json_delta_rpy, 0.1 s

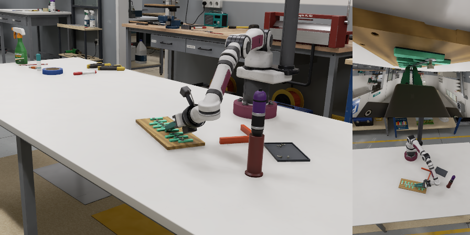R 450 8 792, -18 -87 -46, 98 -20 0, 6. Camera 1346 1030 1213, -64 -71 -27, -75 66 2

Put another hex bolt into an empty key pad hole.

{"arm": {"grip": 0.18}}
